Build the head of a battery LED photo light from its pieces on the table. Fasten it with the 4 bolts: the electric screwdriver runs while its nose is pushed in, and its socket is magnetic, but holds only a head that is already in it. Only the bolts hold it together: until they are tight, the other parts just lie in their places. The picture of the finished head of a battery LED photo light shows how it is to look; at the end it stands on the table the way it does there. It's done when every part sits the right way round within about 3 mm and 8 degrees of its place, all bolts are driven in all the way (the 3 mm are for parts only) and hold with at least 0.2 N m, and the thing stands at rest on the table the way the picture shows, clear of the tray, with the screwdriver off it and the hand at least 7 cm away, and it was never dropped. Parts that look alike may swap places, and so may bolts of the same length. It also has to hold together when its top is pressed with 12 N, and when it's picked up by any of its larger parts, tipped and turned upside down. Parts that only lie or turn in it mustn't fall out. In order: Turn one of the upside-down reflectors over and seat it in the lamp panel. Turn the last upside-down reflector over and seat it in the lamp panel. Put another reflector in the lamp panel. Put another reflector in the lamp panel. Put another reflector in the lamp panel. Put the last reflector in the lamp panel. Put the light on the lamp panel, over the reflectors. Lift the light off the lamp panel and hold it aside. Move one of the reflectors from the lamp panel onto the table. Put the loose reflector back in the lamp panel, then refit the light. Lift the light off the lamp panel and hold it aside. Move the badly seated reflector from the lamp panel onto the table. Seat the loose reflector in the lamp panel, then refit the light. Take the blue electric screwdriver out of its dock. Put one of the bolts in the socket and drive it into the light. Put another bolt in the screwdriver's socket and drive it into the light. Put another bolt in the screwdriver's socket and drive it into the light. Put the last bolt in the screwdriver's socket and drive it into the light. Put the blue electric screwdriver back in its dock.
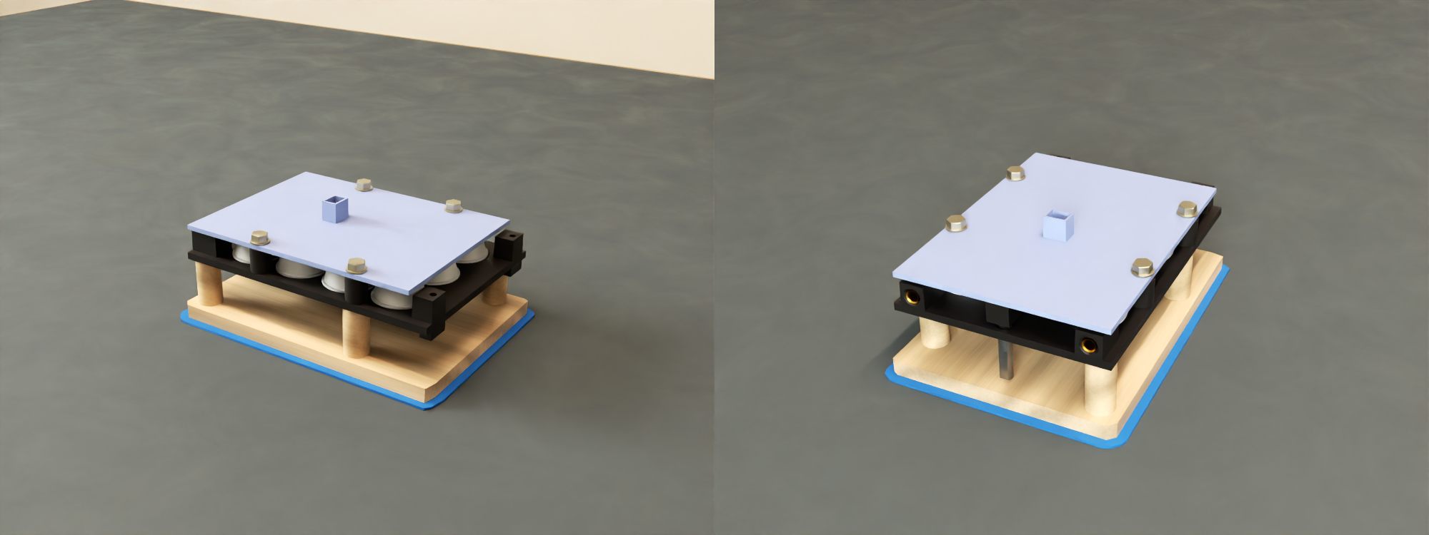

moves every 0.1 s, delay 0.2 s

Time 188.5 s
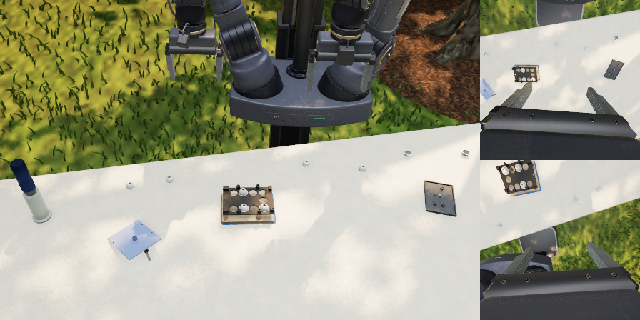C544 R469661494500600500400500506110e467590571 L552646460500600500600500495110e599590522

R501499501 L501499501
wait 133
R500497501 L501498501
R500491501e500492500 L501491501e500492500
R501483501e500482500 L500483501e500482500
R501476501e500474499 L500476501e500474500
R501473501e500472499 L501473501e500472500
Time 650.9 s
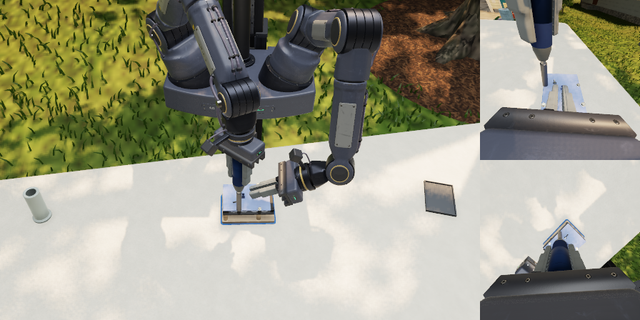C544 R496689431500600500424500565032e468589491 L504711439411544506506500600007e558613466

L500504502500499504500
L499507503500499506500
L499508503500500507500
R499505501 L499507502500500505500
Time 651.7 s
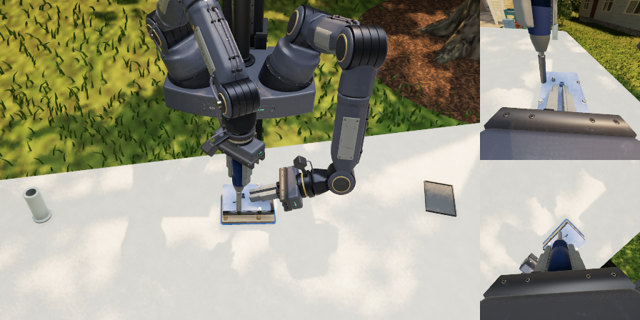C544 R497690431500600500424500565032e468590491 L504715440406535505506500600007e562621463

hold
hold
hold
hold
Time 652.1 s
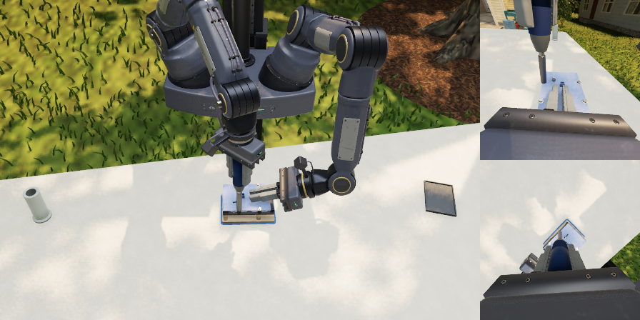C544 R497690431500600500424500565032e468590491 L504715440406534505506500600007e562621463

hold
hold
hold
hold
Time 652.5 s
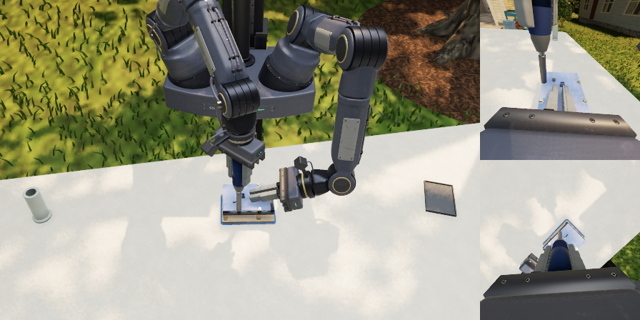C544 R497690431500600500424500565032e468590491 L504715440406534505506500600007e562621463

R499506501
R499505502
hold
hold
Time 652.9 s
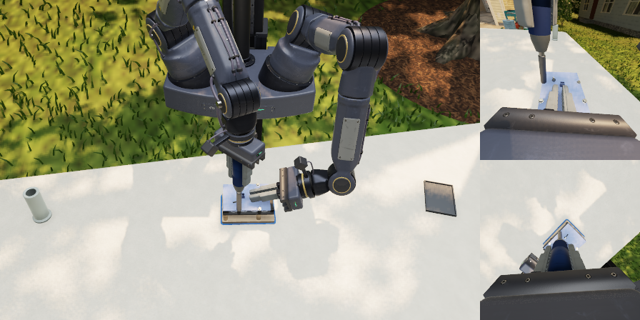C544 R497690431500600500424500565032e468590491 L504715440406534505506500600007e562621463

hold
hold
R499505501
hold
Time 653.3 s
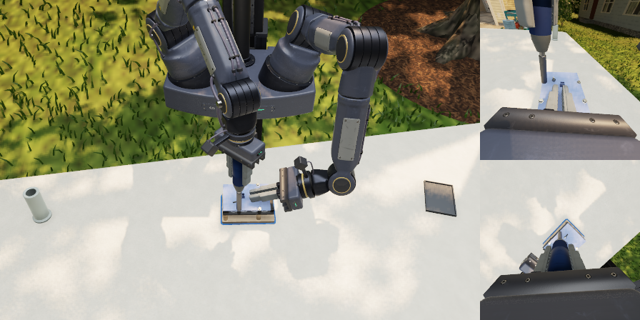C544 R497690431500600500424500565032e468590491 L504715440406534505506500600007e562621463

hold
hold
hold
hold
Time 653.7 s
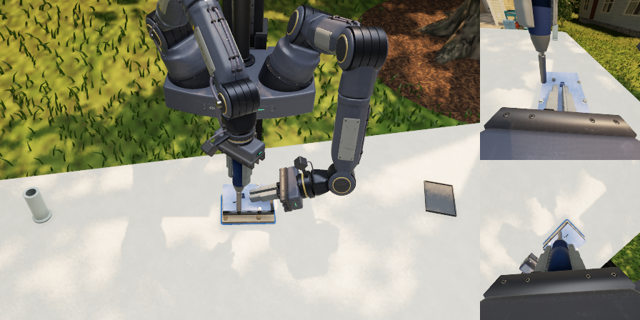C544 R497690431500600500424500565032e468590491 L504715440406534505506500600007e562621463

hold
hold
hold
hold
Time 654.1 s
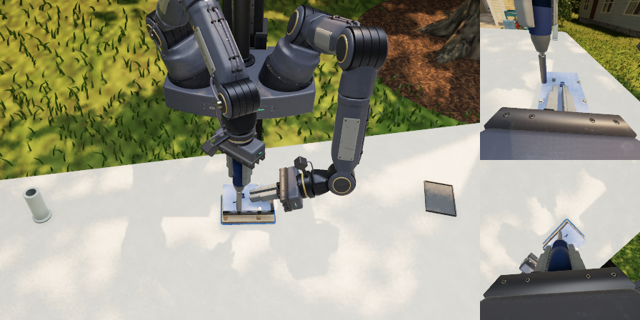C544 R497690431500600500424500565032e468590491 L504715440406534505506500600007e562621463

hold
hold
hold
hold
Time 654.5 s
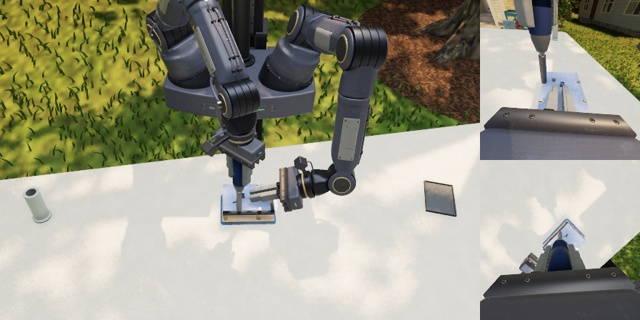C544 R497690431500600500424500565032e468590491 L504715440406534505506500600007e562621463

hold
hold
hold
hold
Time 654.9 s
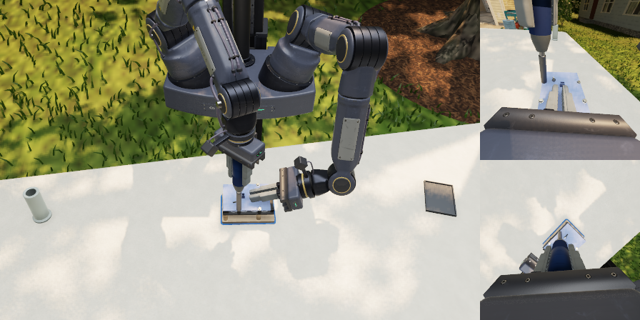C544 R497690431500600501424500565032e468590491 L504715440406534505506500600007e562621463

hold
hold
hold
hold
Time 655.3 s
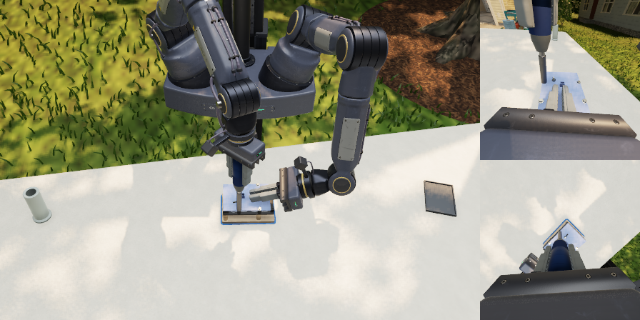C544 R497690431500600500424500565032e468590491 L504715440406534505506500600007e562621463

hold
hold
hold
hold
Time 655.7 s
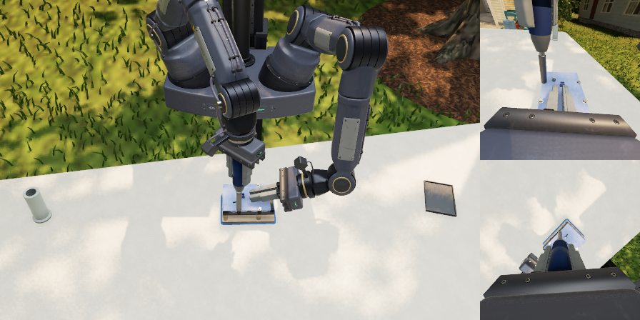C544 R497690431500600500424500565032e468590491 L504715440406534505506500600007e562621463

hold
hold
hold
hold
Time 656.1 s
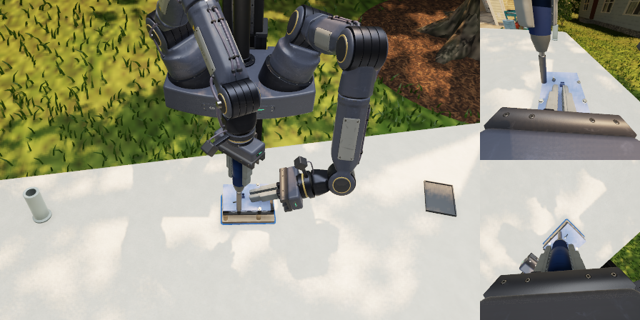C544 R497690431500600500424500565032e468590491 L504715440406534505506500600007e562621463

hold
hold
hold
hold
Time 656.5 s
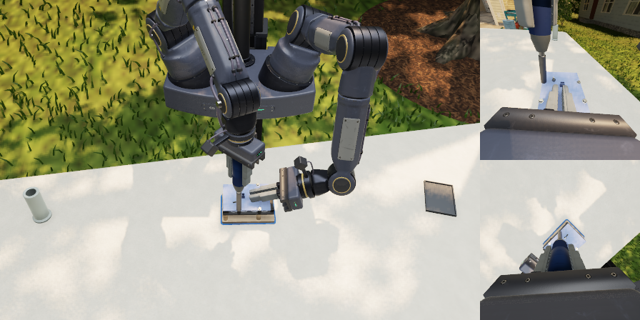C544 R497690431500600500424500565032e468590491 L504715440406534505506500600007e562621463

hold
hold
hold
hold
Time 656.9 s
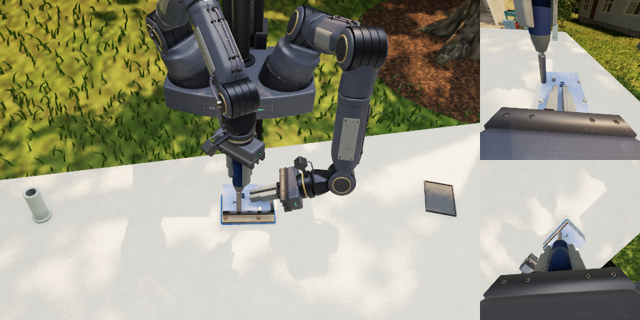C544 R497690431500600500424500565032e468590491 L504715440406534505506500600007e562621463

R499505502
hold
hold
hold
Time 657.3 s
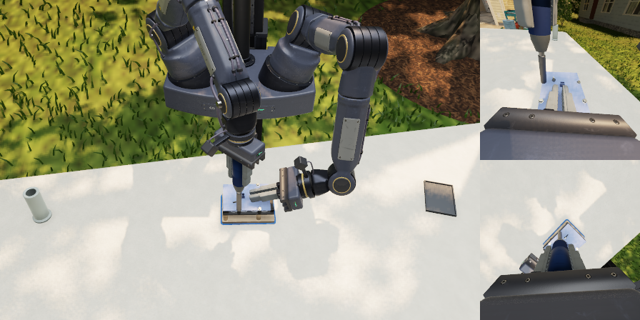C544 R497690431500600500424500565032e468590491 L504715440406534505506500600007e562621463

hold
hold
hold
hold
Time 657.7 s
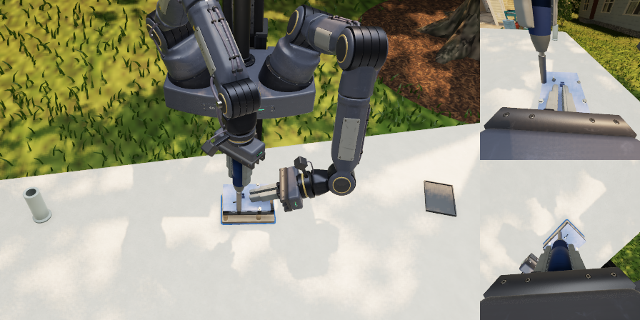C544 R497690431500600500424500565032e468590491 L504715440406534505506500600007e562621463

hold
hold
hold
hold
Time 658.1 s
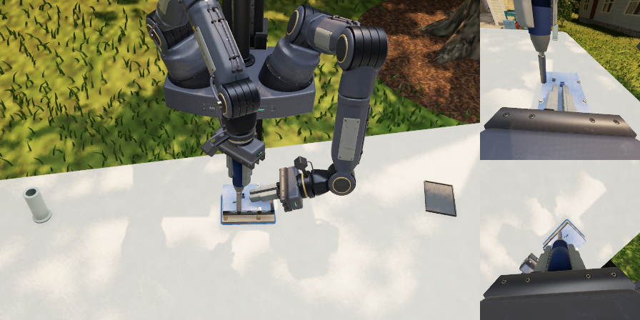C544 R496690431500600500424500565032e468590491 L504715440406534505506500600007e562621463

hold
hold
hold
hold
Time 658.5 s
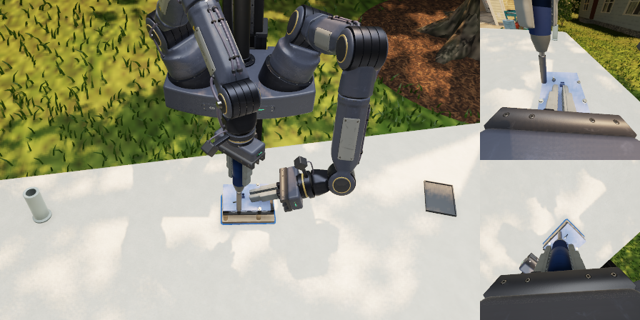C544 R497690431500600500424500565032e468590491 L504715440406534505506500600007e562621463

hold
hold
hold
hold
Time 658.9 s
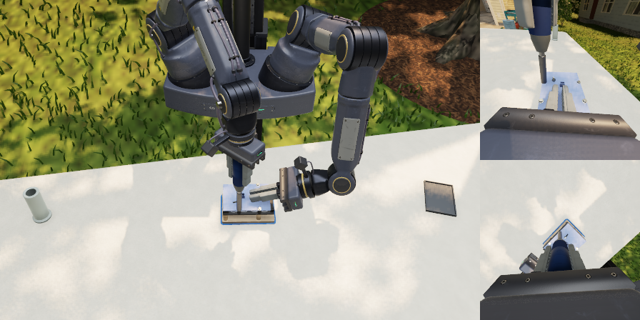C544 R497690431500600500424500565032e468590491 L504715440406534505506500600007e562621463

hold
hold
hold
R500505502
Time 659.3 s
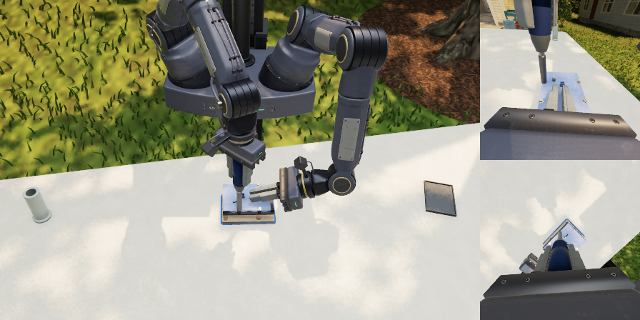C544 R497690431500600500424500565032e468590491 L504715440406534505506500600007e562621463

hold
hold
hold
hold
